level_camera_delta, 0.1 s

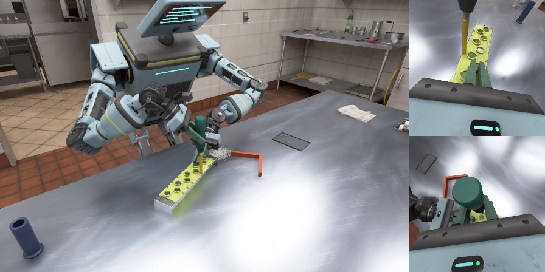R -9 407 703, 72 69 -5, -6 0 -100, 29. L -28 537 758, -35 45 -82, -92 0 40, 7. Base. Camera 601, 0 49 87, 100 0 0

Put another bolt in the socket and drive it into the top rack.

R501504499500500501471 L500504501501500500502 B500500500
